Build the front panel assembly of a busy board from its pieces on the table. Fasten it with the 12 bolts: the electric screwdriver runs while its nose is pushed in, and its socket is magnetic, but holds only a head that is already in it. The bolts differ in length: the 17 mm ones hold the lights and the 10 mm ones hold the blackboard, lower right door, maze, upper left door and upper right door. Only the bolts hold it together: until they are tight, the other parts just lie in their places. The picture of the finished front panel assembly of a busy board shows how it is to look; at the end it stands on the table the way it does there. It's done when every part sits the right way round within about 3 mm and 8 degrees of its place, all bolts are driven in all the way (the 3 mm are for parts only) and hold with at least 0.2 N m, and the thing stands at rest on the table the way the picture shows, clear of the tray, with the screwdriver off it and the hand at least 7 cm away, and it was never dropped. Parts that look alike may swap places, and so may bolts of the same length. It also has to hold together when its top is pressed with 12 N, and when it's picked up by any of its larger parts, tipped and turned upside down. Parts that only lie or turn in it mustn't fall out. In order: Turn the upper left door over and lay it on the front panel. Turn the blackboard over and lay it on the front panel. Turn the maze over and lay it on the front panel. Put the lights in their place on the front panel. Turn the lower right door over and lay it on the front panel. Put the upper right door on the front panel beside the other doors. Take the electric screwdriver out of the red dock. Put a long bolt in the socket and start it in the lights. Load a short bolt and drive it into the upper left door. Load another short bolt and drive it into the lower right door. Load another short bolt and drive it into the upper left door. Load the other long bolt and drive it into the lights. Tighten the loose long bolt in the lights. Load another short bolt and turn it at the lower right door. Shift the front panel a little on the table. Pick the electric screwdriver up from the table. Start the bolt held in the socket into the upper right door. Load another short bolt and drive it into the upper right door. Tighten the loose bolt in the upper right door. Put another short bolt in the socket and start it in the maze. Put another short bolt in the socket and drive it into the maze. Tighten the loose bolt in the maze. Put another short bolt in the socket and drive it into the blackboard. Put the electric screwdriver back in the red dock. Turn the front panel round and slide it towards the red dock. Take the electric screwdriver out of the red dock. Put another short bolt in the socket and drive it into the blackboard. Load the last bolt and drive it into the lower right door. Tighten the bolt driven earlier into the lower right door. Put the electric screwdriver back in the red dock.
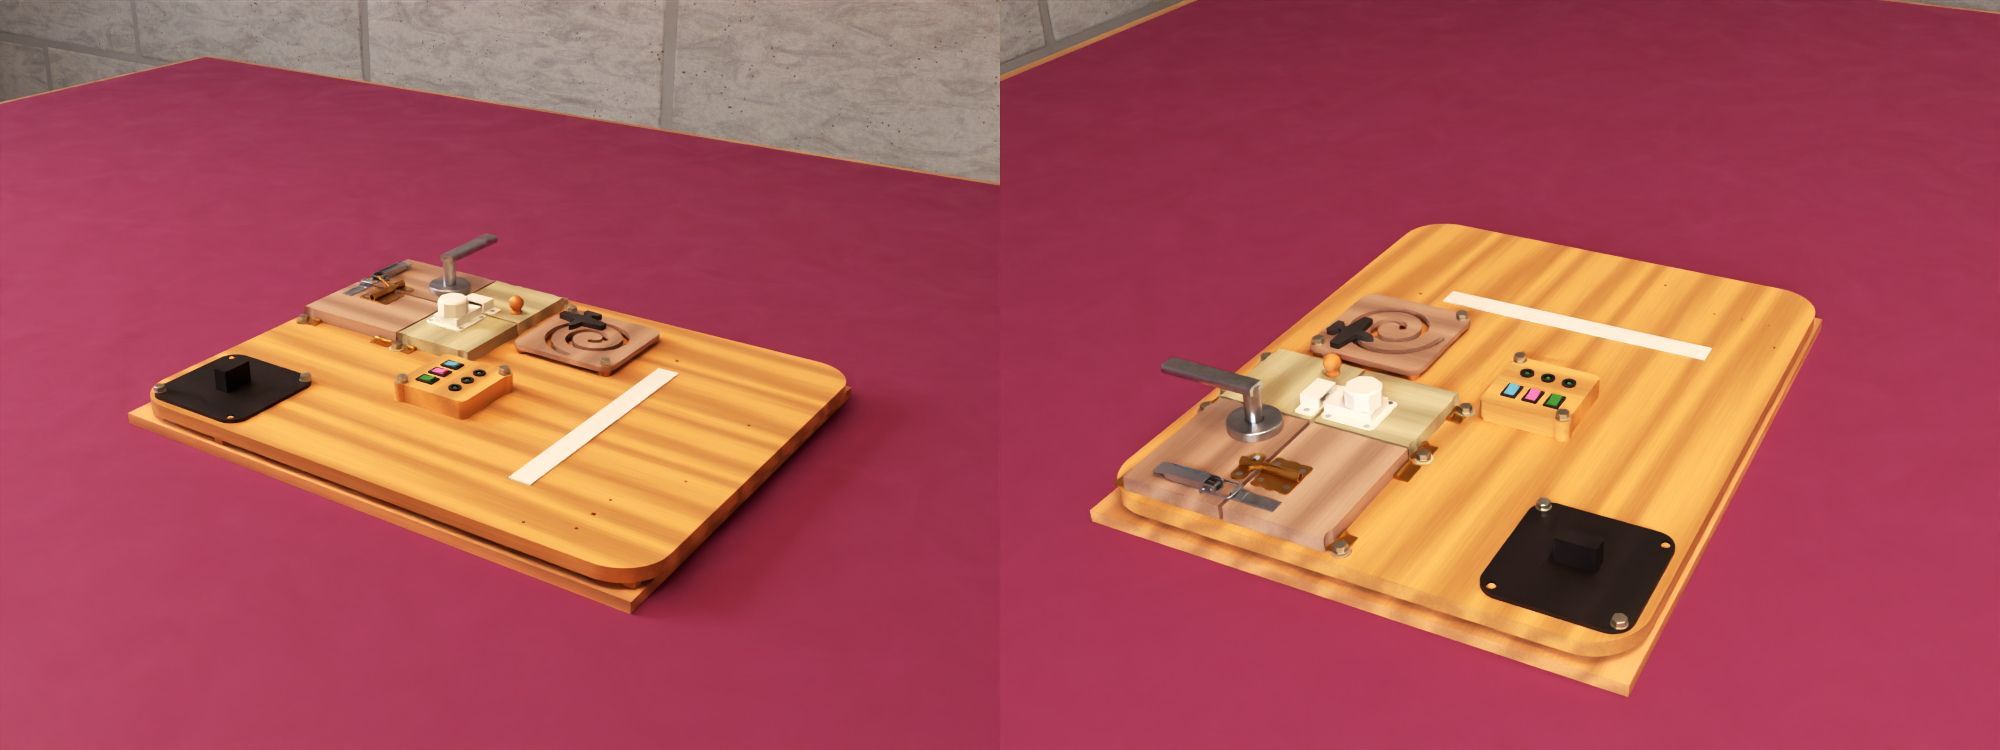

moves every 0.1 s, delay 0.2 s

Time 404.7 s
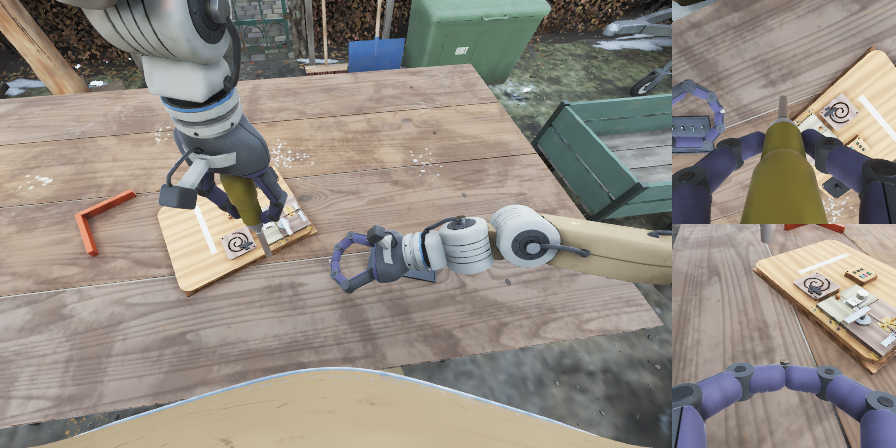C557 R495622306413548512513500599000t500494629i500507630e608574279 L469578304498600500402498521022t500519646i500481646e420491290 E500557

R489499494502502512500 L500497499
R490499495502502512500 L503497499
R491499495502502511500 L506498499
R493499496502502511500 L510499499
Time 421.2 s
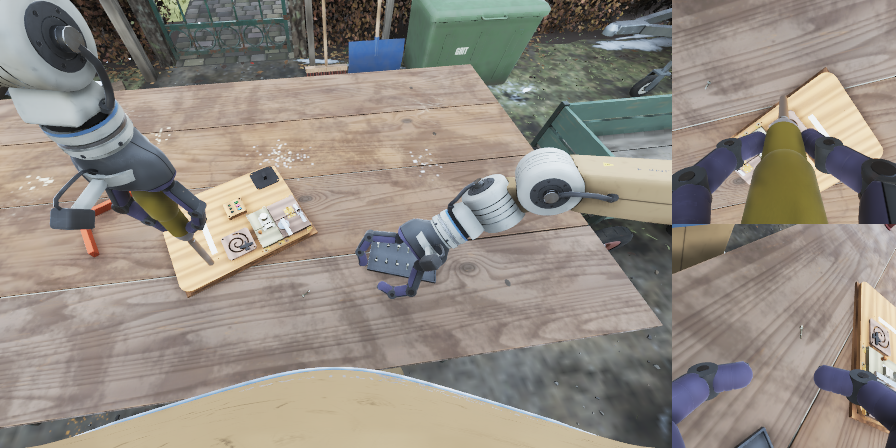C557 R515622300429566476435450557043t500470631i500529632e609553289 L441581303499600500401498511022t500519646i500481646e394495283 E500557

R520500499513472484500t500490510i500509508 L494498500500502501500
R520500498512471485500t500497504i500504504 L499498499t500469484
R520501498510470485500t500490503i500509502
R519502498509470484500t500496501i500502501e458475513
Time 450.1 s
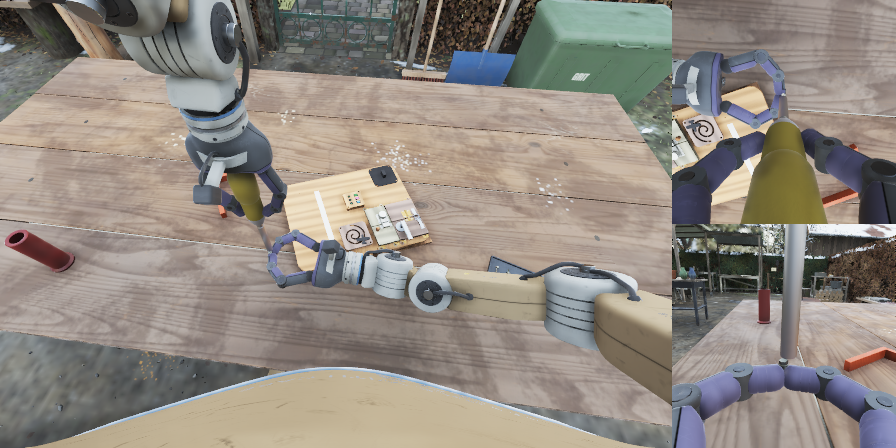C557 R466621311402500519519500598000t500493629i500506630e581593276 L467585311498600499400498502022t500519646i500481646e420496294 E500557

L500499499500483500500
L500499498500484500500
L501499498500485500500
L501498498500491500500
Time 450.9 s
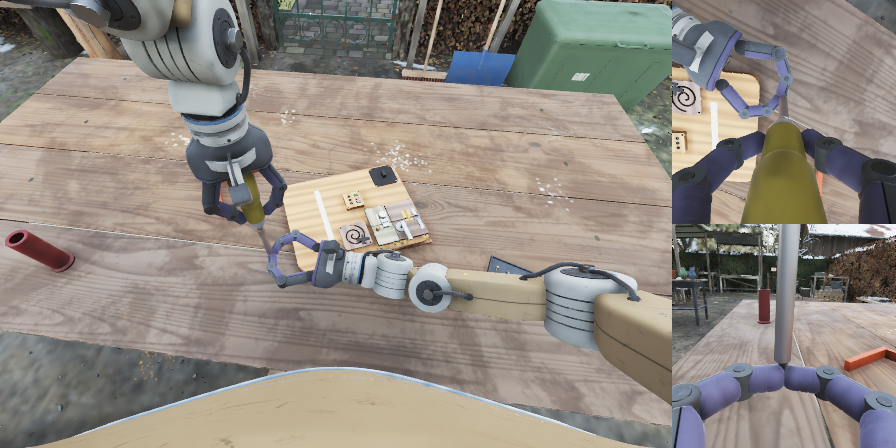C557 R466621311402500519519500598000t500493629i500506630e581593276 L467586310498600498408498461022t500519646i500481646e420498295 E500557

L500499500
L501499500
R500498499
L501498498
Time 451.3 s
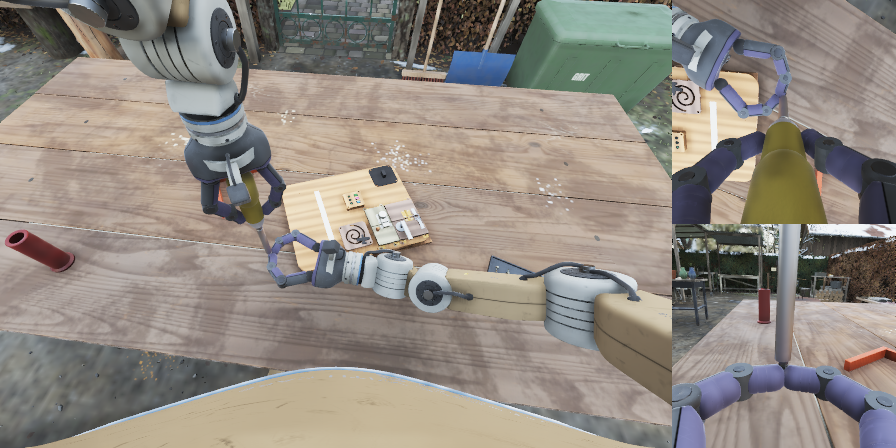C557 R466621311402500519519500598000t500493629i500506630e581593276 L467586310498600498408498461022t500519646i500481646e419499295 E500557

L501498497
hold
Rt500504498i500496498 L499499498
Rt500503499i500497499
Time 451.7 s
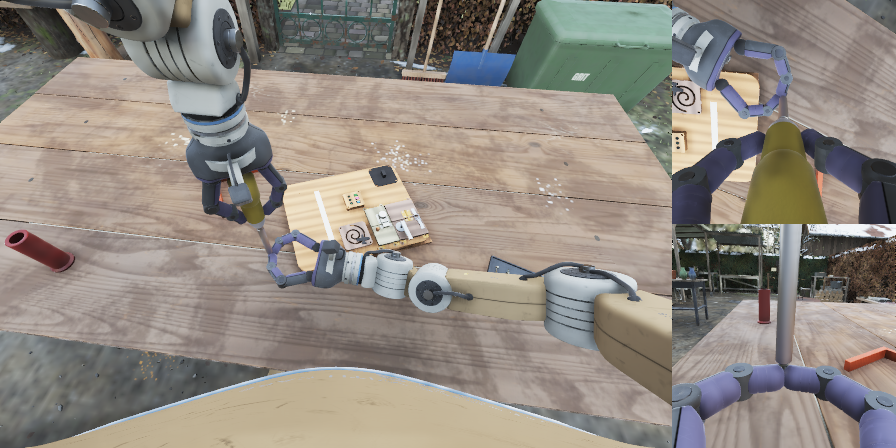C557 R466621311402500519519500598000t500493629i500506630e581593276 L467586310498600498408498461022t500519646i500481646e420498296 E500557

L499499499
Rt500503498 Lt500469484
Rt500504498i500495498
Rt500504497i500495497 L501499499
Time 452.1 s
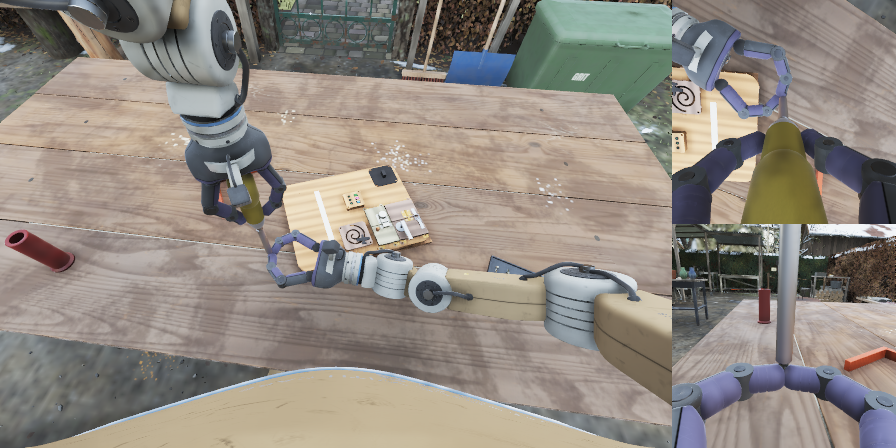C557 R466621311402500519519500598000t500493629i500506630e581593276 L467586310498600499408498461022t500519646i500481646e419499296 E500557

hold
Ri500494497
Rt500505497
Rt500505496i500493496
hold
L500498498500505500500
L500498498500512500500
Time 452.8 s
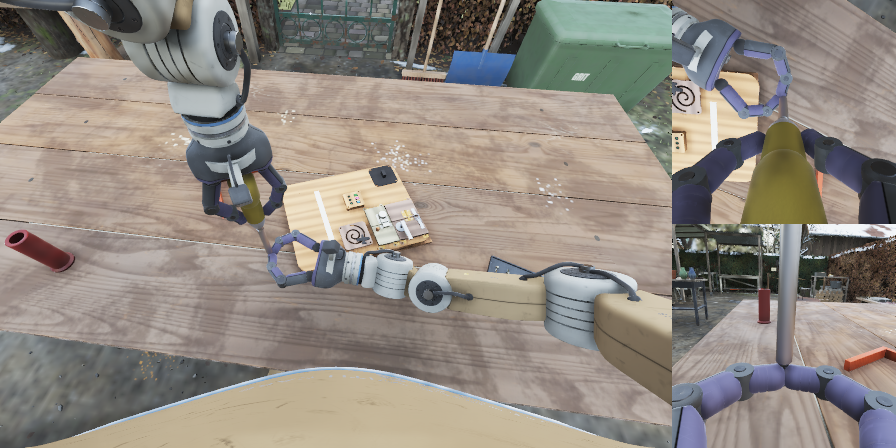C557 R466621311402500519519500598000t500493629i500506630e581593276 L467586310498600498408498461022t500519646i500481646e420499296 E500557

L500498499500516500500
L500498499500518500500e501496497
L500498499500518500500
L499498498500518500500
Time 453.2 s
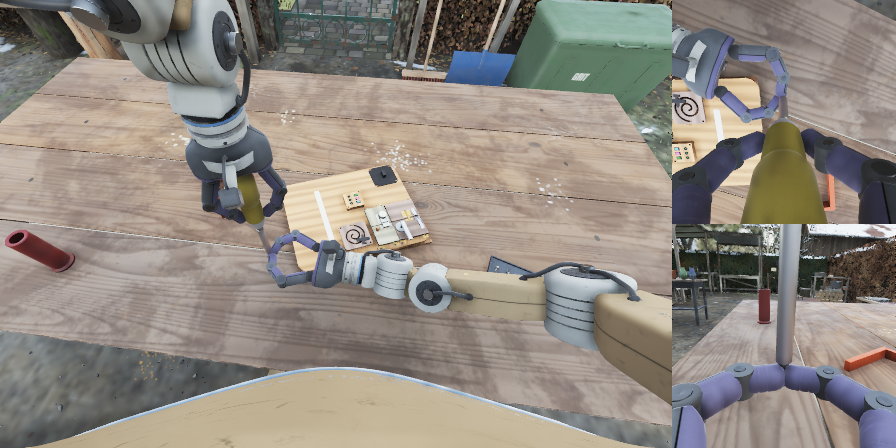C557 R466621311402500519519500598000t500493629i500506630e581593276 L467586310498600499404498472022t500519646i500481646e420498295 E500557

L500498498500518500500
L500498498500518500500
L500498499500518500500
L500498499500518500500
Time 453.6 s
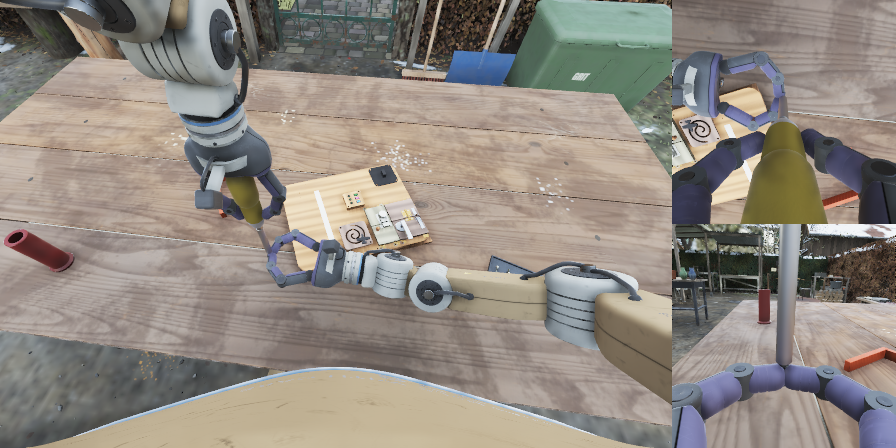C557 R466621311402500519519500598000t500493629i500506630e581593276 L467585310498600499400498502022t500519646i500481646e420496294 E500557

L500498499500518500500
L500498499500517500500
L500499499500517500500e501496498
L500499499500517500500
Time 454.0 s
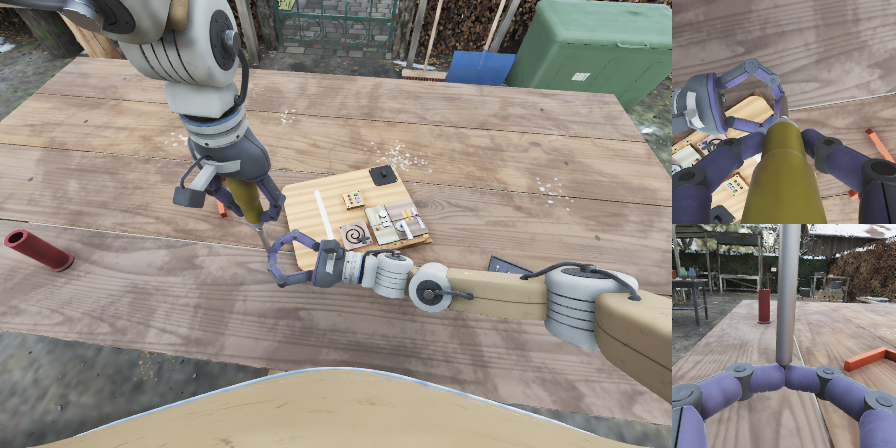C557 R466621311402500519519500598000t500493629i500506630e581593276 L467585310498600500403498526022t500519646i500481646e420496294 E500557

L500498499500518500500
L500498499500518499500
L500498499501518499500
Rt500505497i500494497 L499498498501517500500
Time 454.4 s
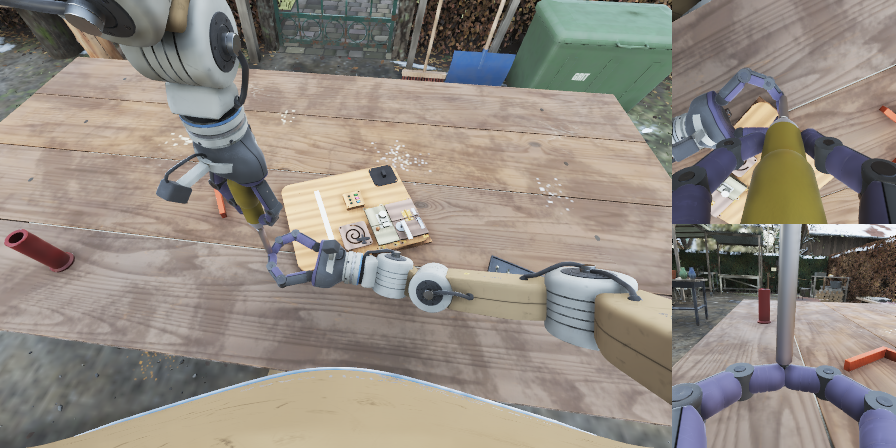C557 R466621311402500519519500598000t500493629i500506630e581593276 L467586311498600500415498553022t500519646i500481646e421494293 E500557

Rt500503498i500496498 L500498498500518500500
L500498498500518500500
L500498499500507500500
L501498499500493500500
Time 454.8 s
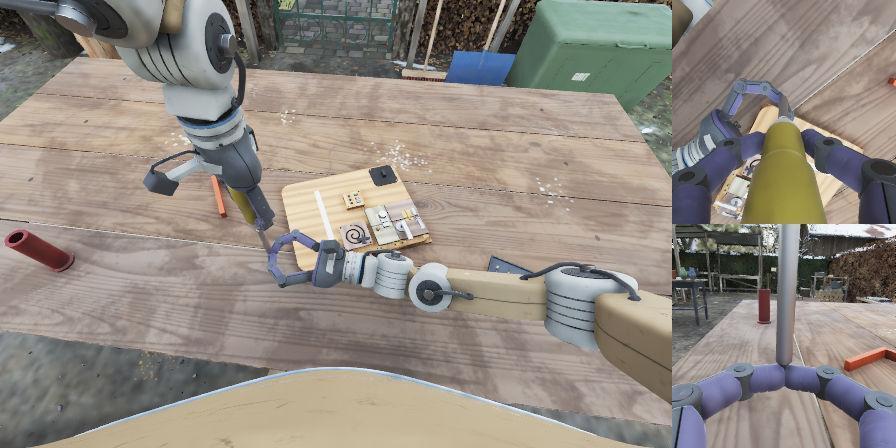C557 R466621311402500519519500598000t500493629i500506630e581593276 L467586310498600501432498574022t500519646i500481646e420494293 E500557

L501498499500484500500
Rt500504497i500495497 L501499499500482499500e501501501
L501499499500482499500
L500498499500482500500
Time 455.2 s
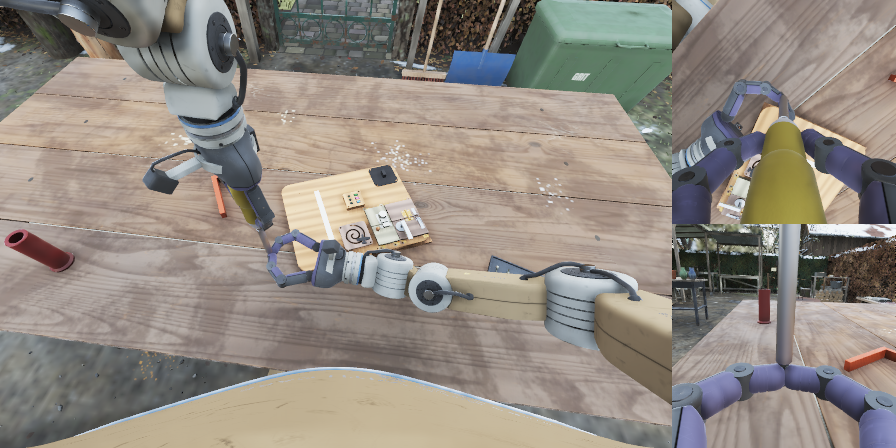C557 R466621311402500519519500598000t500493629i500506630e581593276 L467586311498600501429498571022t500519646i500481646e420494293 E500557

L500498499500482500500
L500498499500482500500
L500498499500482500500
L500498499500482500500
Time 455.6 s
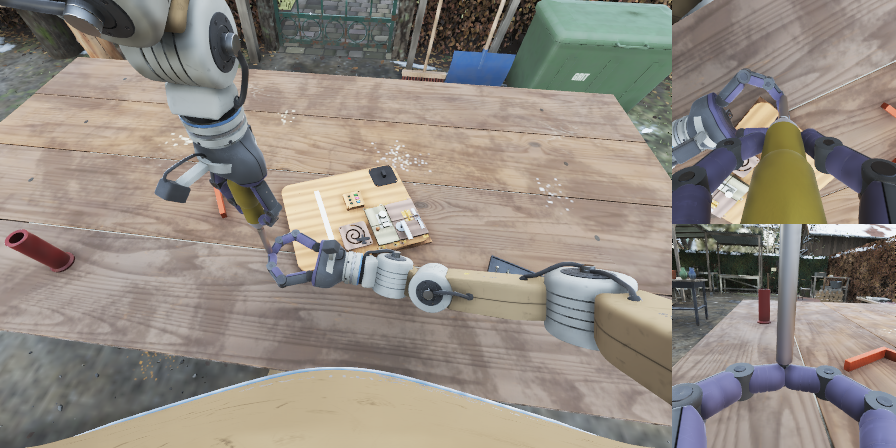C557 R466621311402500519519500598000t500493629i500506630e581593276 L467586311498600500415498552022t500519646i500481646e421495293 E500557

L500498498501482500500
L500499498501483500500
L500499498500482500500
Ri500494497 L500498499500482499500
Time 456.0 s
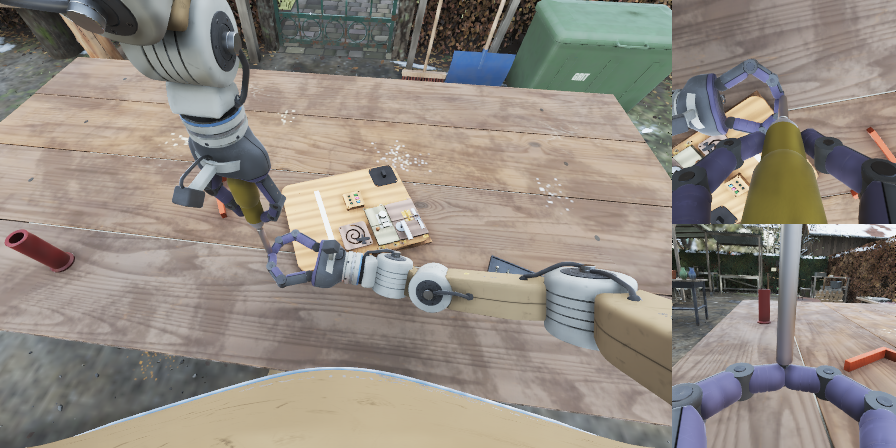C557 R466621311402500519519500598000t500493629i500506630e581593276 L467586311498600500403498524022t500519646i500481646e420496294 E500557

Rt500505497 L500498499500482499500
Rt500505496i500493496 L501498498500483500500e502500500
L501498499500482500500
R500499499 L501497499500482500500
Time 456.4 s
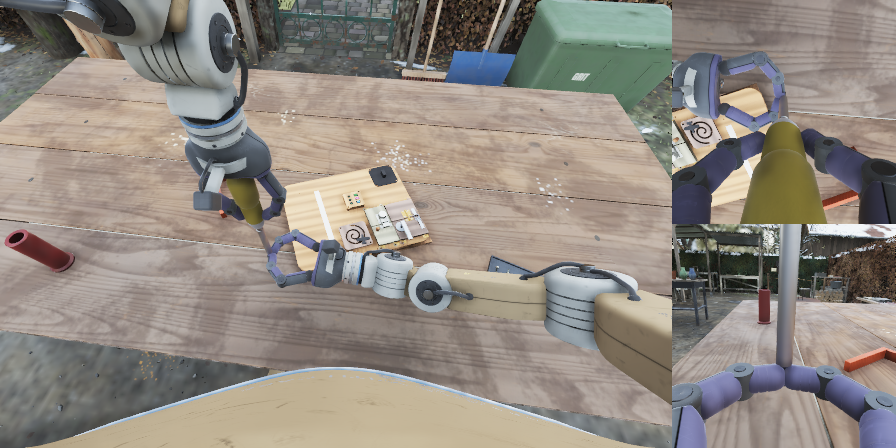C557 R466621311402500519519500598000t500493629i500506630e581593276 L467586310498600499400498497022t500519646i500481646e419498295 E500557

L500497499500482500500
Rt500503498i500496498 L500498499500483500500
L500498499500488500500
L500497499
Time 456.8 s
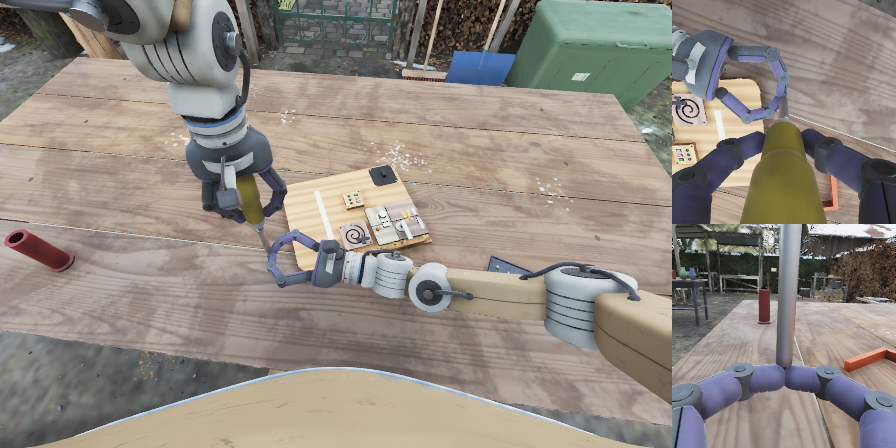C557 R466621311402500519519500598000t500493629i500506630e581593276 L467586310498600499404498471022t500519646i500481646e420498295 E500557

Rt500504497i500495497
Ri500494497 L500496499
Rt500505496
Ri500493496 L500496499
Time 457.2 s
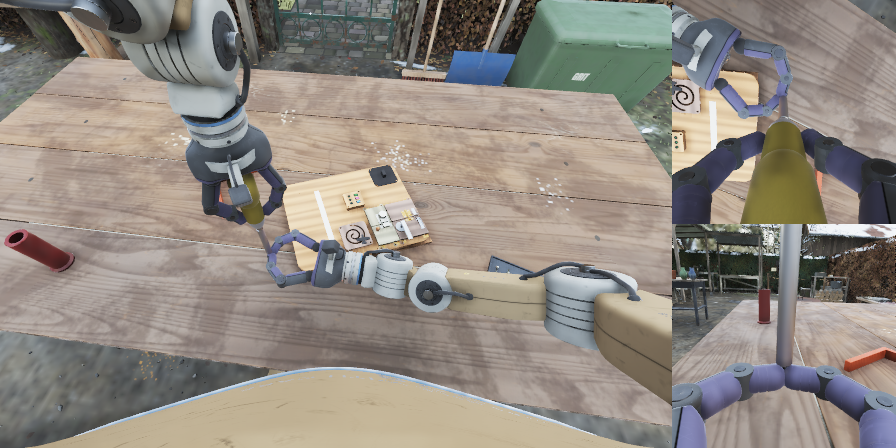C557 R466621311402500519519500598000t500493629i500506630e581593276 L467586310498600499408498460022t500519646i500481646e420498295 E500557

L500496498
hold
hold
L500497499
